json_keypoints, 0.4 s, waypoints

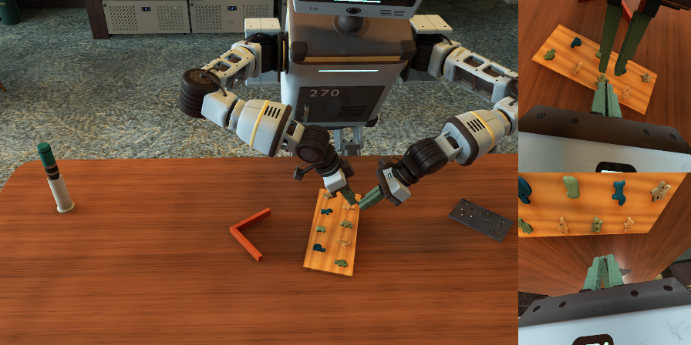R 484 -21 105, 0 54 -84, -100 0 0, 13. L 484 17 81, 0 -65 -76, -100 0 0, 2. Base. Camera 1353 -278 893, -78 1 -63, 2 100 0
{"right": {"points": [483.9, -86.3, 205.8, 500.0, -20.8, 105.2, 467.3, -21.0, 105.2]}, "left": {"points": [484.2, 95.3, 171.9, 473.5, 16.8, 81.0, 495.3, 16.8, 81.1]}, "base": [0.0, 0.0, 0.000]}

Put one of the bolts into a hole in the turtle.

{"right": {"points": [484.1, -78.6, 189.5, 500.3, -12.4, 89.4, 467.5, -12.5, 89.4]}, "left": {"points": [484.0, 95.3, 171.4, 474.2, 16.9, 80.6, 494.2, 16.9, 80.6]}}
